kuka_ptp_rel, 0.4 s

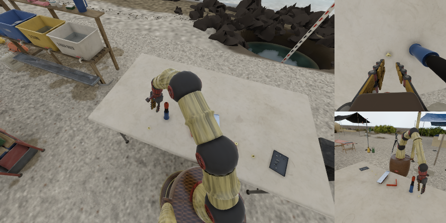R joints -32 40 24 72 11 43 59, 594 391 73, -7 12 -99, -59 -80 -6, 36. Torso joints 224. Base. Camera 47 207 941, 52 8 -85, 16 -99 0

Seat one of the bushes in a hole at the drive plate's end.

PTP_REL {A1 -2.88, A2 0.38, A3 1.39, A4 1.43, A5 -8.73, A6 -3.62, A7 10.02}
